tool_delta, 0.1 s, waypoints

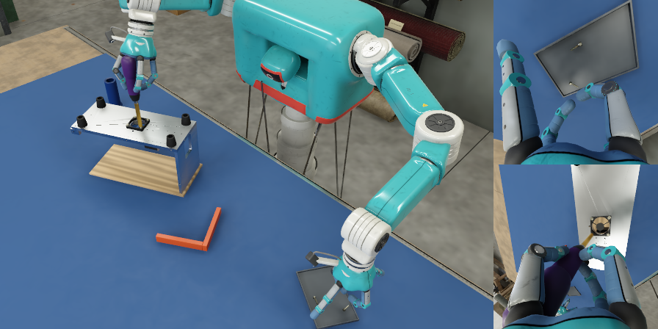R -273 614 981, -17 91 -37, 92 28 28, 23, tips 0 -22 120, 16 0 118, 0 15 118, -20 0 120. L 222 863 550, 0 100 0, -54 -1 84, 8, tips 0 11 111, 93 0 111, 0 -10 111, -96 0 109. Base. Camera 910, 0 66 75, 100 -1 0

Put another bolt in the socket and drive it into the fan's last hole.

R502502505499500499485t500526482i480489487m496488493r531490477 L500500500t500500499i503500497m500500500r500500500 B500500500
